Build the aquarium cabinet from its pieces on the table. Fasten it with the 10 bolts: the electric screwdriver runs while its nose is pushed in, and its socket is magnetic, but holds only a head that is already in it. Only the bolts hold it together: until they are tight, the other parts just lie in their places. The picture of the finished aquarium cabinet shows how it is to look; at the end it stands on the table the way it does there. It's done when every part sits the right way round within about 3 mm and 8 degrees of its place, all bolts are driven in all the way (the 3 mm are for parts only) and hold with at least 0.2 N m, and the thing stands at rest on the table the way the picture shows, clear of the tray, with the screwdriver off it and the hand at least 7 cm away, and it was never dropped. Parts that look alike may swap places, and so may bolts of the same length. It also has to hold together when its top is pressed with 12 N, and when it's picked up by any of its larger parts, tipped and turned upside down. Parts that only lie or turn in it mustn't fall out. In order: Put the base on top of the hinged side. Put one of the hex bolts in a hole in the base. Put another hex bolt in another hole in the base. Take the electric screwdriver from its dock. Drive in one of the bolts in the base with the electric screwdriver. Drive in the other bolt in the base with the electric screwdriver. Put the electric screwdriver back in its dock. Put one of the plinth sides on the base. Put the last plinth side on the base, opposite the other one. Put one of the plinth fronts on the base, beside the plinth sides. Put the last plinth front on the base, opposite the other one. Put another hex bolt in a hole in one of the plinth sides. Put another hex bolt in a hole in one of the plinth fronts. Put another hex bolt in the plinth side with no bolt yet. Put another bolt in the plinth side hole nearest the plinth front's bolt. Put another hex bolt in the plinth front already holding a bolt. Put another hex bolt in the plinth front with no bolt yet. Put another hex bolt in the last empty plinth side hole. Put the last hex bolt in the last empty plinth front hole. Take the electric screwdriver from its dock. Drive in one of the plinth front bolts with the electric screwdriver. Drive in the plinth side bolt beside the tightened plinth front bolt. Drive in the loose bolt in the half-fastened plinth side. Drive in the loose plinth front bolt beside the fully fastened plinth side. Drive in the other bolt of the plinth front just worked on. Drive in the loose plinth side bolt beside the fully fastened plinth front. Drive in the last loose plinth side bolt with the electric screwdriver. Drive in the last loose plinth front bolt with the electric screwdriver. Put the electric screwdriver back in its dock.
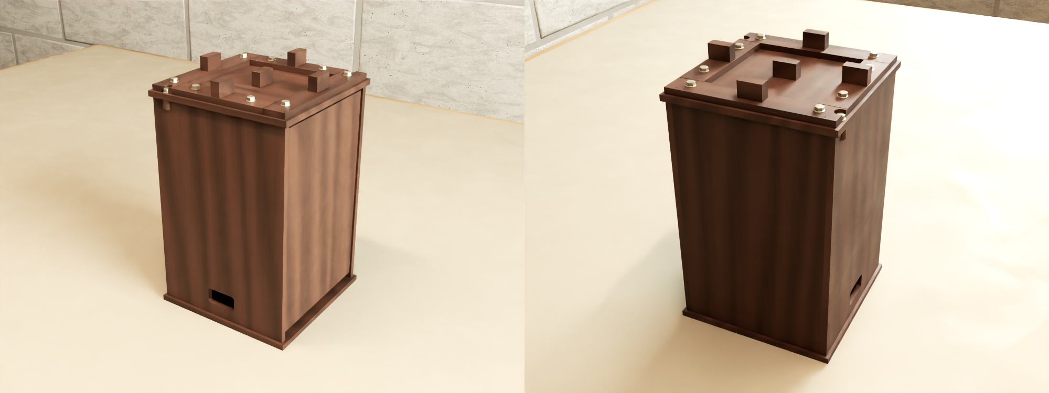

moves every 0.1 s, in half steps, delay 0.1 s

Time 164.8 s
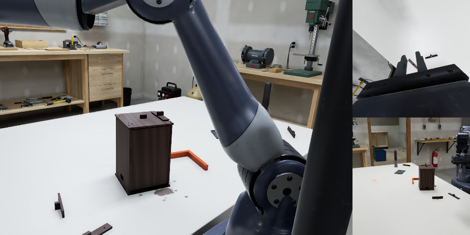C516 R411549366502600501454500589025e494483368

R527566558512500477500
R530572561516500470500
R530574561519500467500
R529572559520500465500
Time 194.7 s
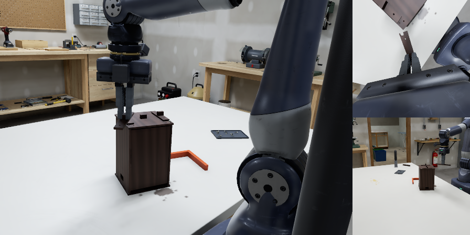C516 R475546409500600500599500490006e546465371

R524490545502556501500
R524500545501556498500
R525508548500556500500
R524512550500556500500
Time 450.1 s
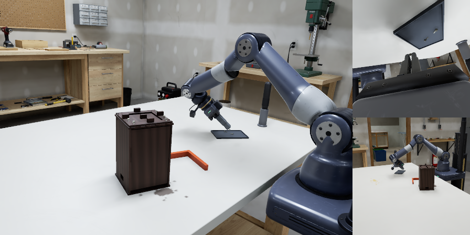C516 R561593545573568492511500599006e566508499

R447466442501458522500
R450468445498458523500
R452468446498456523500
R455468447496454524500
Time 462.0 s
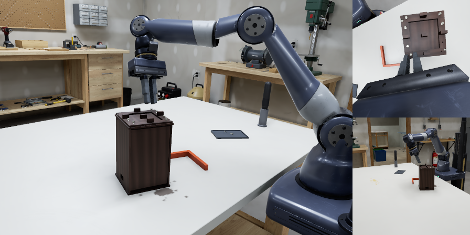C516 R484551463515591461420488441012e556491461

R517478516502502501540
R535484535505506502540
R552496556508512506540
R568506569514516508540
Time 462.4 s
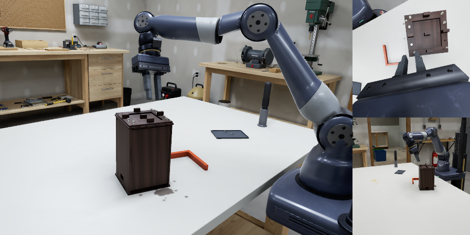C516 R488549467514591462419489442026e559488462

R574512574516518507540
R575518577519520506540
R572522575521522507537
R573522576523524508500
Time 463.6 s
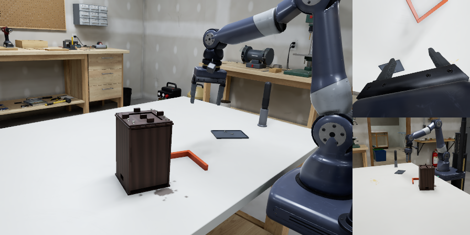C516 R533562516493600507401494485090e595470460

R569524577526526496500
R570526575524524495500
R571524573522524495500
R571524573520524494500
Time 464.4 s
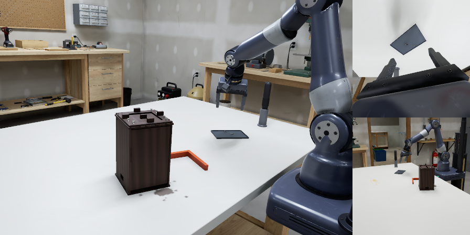C516 R562573547507593537402499520090e598471468

R527520527505506498500
R514510513
hold
hold
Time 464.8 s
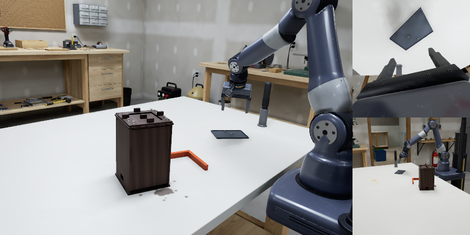C516 R568577554510591541403500524090e597473472

hold
hold
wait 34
R502496501
R502484501501502503500
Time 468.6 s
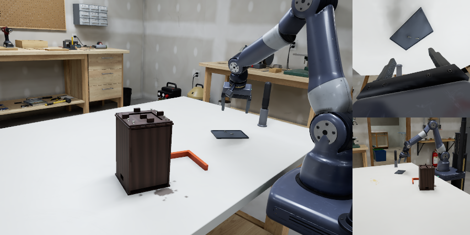C516 R568577554510591541403500524090e597473472

R503474499501510507460
R503476499499522517460
R503482503497534527460
R505488504494542532460
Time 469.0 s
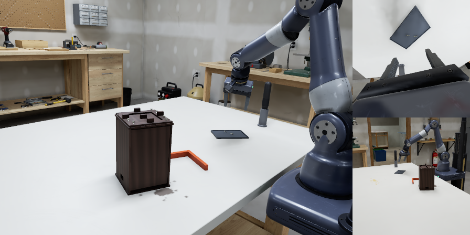C516 R568573554507591540407491535071e599472470

R507492505494546534460
R508498506492546534466
R508502506490548533500
R507508505488546532500
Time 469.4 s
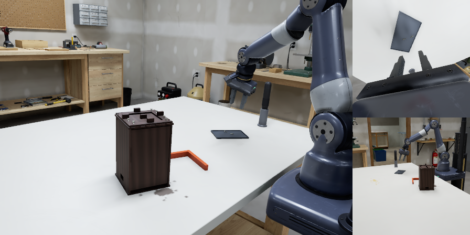C516 R570572555496594534429473565035e602471470

R505510502486546531500
R504510502486546531500
R504508502484548530500
R504508500484546530500
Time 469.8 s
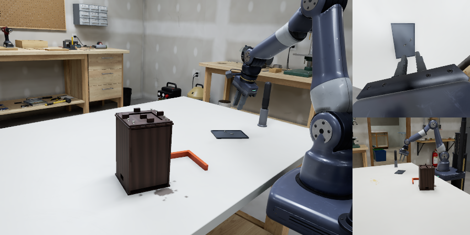C516 R571574556485595528464468587024e604472473

R503510499484546530500
R503510499483546529500
R500508500481546529500
R500508500481546529500
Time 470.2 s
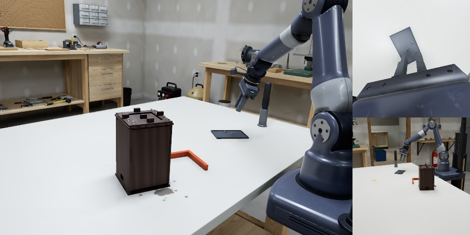C516 R571576556472593524504476597024e606473475

R501510498481546529500
R503510499479546528500
R503508499480546526500
R501508498479546528500
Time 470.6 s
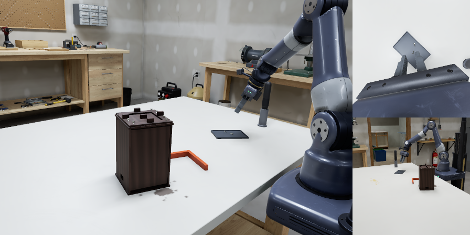C516 R571578556461590521540496591024e608474478

R501508498479544528500
R502508501477544527500
R502508501475546526500
R500508500475546526500
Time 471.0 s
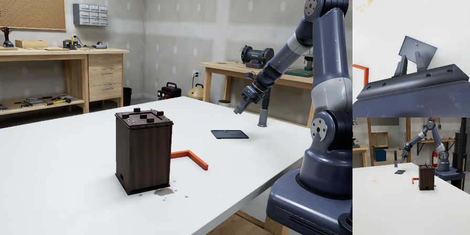C516 R571580556450584522567521571024e610474480

R501508498475544526500
R503510499474544528500
R501510498474544528500
R500508500474544528500
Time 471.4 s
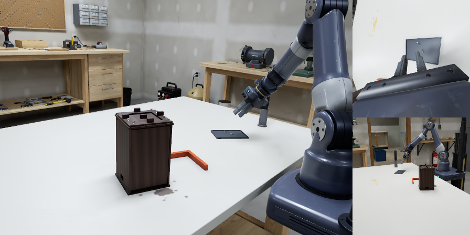C516 R571582556442578525579547539024e611476483

R500506500473542527500
R501508498473542525500
R501510498471544526500
R500510500471542526500
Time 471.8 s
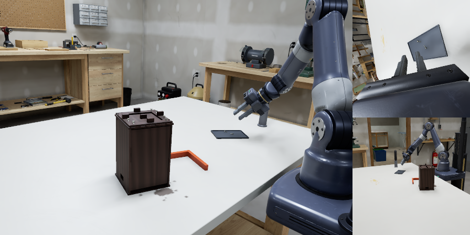C516 R571584556436571530574567502024e613477485

R500508500473542527500
R501508498473542527500
R503508499470542528500
R500510500470542528500
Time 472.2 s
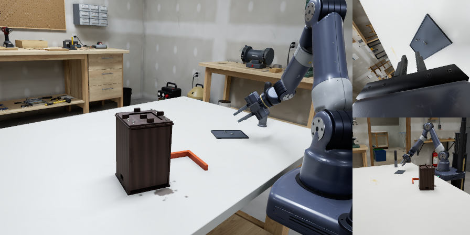C516 R571586556432564536554576465024e614478487

R500510500471542526500
R501510498471540526500
R500510500470540528500
R498510499470542528500
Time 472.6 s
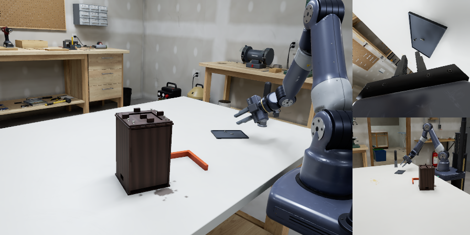C516 R571589556432559543522573435024e614479490

R498510499471540526500
R498510499470540528500
R500510500472540529500
R501512498470542528500
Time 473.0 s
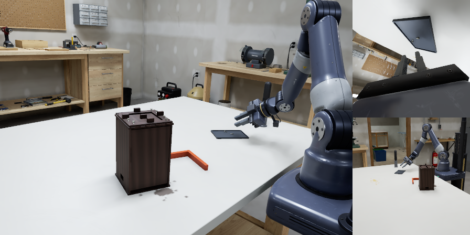C516 R571591556434556551486557419024e612481492

R501512498470542528500
R500512500472542529500
R499514502472540529500
R499516502473540527500
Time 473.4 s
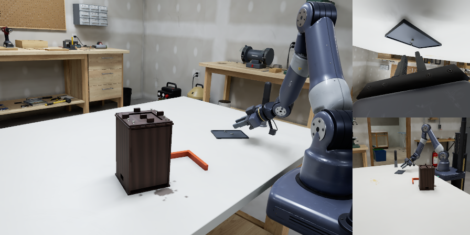C516 R571594556439554559450531419024e610482494

R498518499474538528500
R498514499479534523500
R499512502483526519500
R497516503488516512500
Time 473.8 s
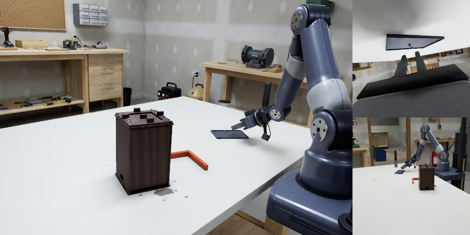C516 R571597557446554564426506433024e607484496

R498516505495508507500
R498508504
R500502500
hold
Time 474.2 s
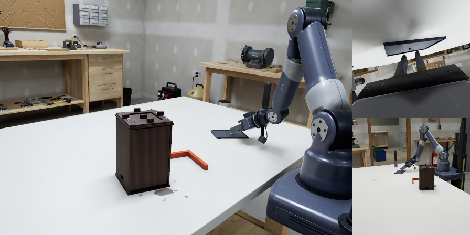C516 R570600557447554565423500437024e605486498

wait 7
R500500500500500500489
R500502500
R497506501
R497510503500502500500
R497510503
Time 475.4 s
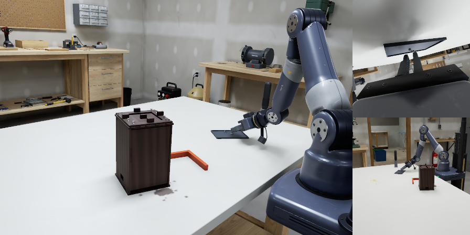C516 R570601558447554565423500437013e605487499

R497510501
R499510502
R498508504
R499506502
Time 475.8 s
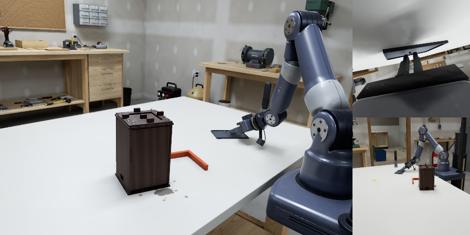C516 R569603558447554565422500437013e604489501

R497504501
R499504502
hold
R500500500
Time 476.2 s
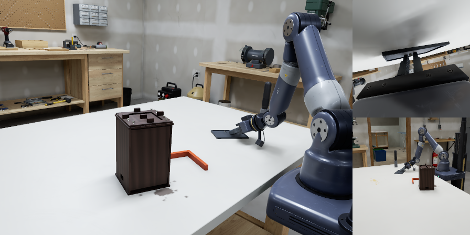C516 R569604559447554566422500437013e604490502

hold
hold
R501500498
hold
R501500498500500500487
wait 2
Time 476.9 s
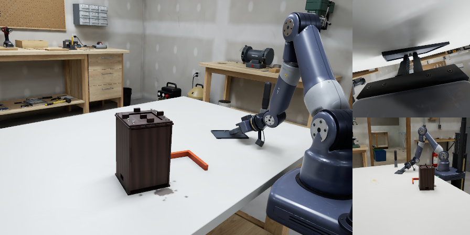C516 R569604559447554566422500437009e604490502

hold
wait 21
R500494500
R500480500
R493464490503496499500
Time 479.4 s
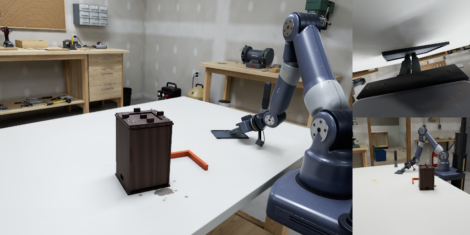C516 R569604559447554566422500437006e604490502

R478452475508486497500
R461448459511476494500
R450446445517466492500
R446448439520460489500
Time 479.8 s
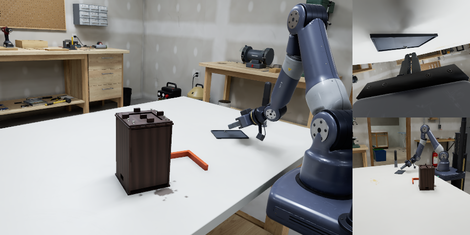C516 R564595554443552563428505430006e604483493

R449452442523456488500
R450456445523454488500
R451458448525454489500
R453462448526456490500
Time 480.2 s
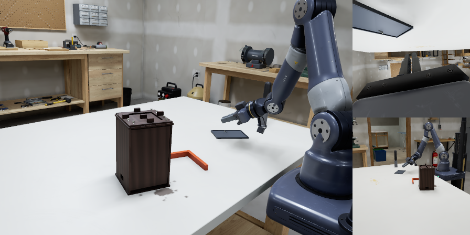C516 R553584541429549551455523414006e603476483

R455464447528454491500
R455464447528452491500
R458464451529454489500
R459464454531454490500
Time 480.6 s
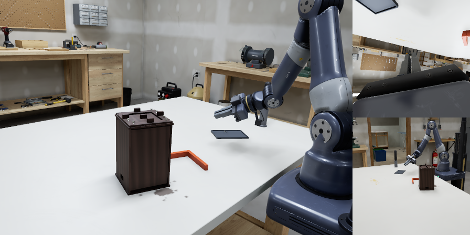C516 R543576530418546534488544411006e604473475

R461464454532454492500
R461464454534454493500
R461466454534454493500
R462468457535454491500
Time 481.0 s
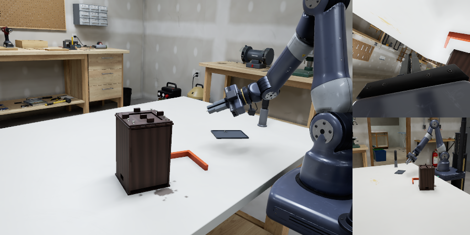C516 R534569520413546517520564426006e604470468

R464466458534454493500
R464466458534454493500
R464468458536456494500
R464470458536456494500
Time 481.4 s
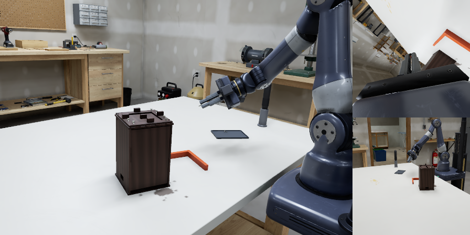C516 R526562511413549499545578456006e604469463

R463470460536454494500
R465472460535456496500
R466474459535456496500
R464476458535454496500
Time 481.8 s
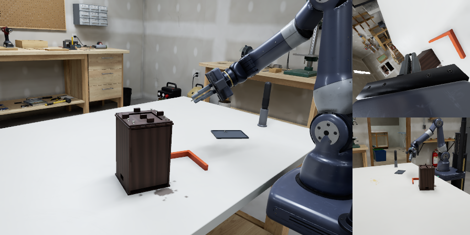C516 R518555502418556485557582495006e603468459

R462478457535454496500
R462480457535456496500
R461480454537456497500
R459482454536454498500
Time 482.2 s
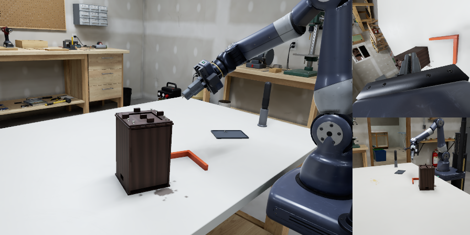C516 R509551493428564474554576536006e602468456

R459484454534454498500
R459486454535454496500
R458488451534454498500
R458490451534454498500
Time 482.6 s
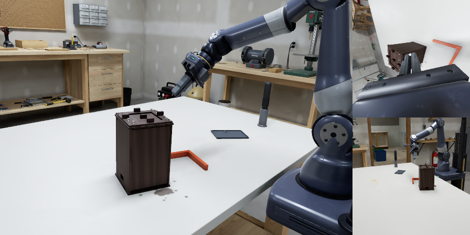C516 R500548483439574470537560571006e598468455

R457492450534456498500
R455496449533456499500
R451500448531456499500
R449500447531456499500
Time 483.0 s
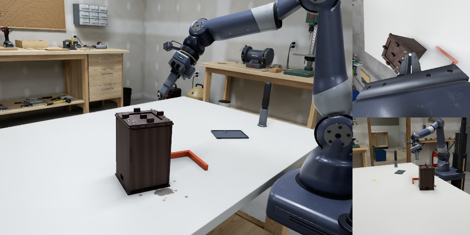C516 R491546472451582471510538592006e591470453

R447500446533458499500
R448502444532458501500
R447502442530460502500
R449504442528464501500
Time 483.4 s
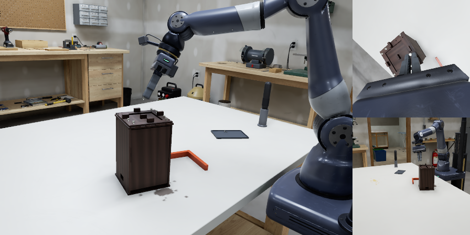C516 R479547460460589478480515597006e581473451

R455506447523470502500
R463510455519476502500
R478516471511484500500
R489516484504492500500
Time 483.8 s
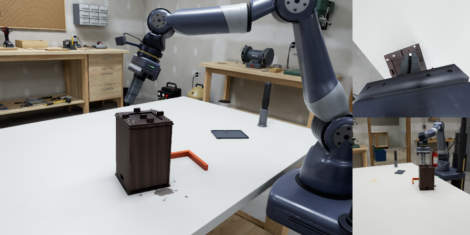C516 R469548448464592486457497590006e572477447

hold
hold
hold
hold
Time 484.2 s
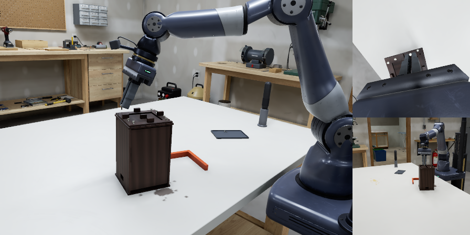C516 R467551446465593486454496589006e570478446

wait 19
R502500501
R504506500
R504510500
R504508502
R504508502
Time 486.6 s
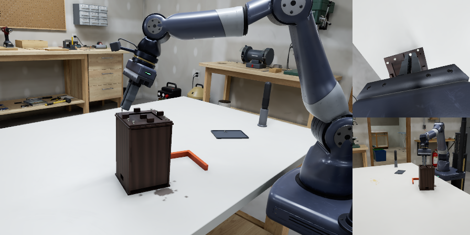C516 R467552446465593486454496589006e570478446

R505510502
R504510502
R504506502
hold
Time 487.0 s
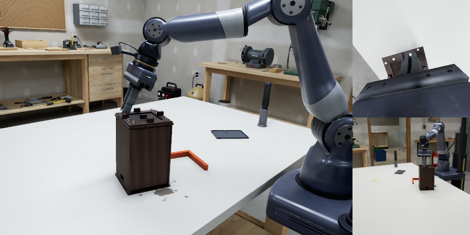C516 R467554446465593486454496589006e570478446

R502500501
R502502501
R502504501
hold
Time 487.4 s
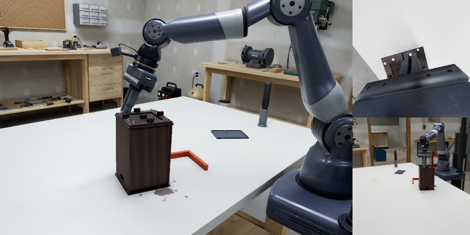C516 R467555446465593486454496589006e569478446

R503500499
R504500500
hold
R502500501
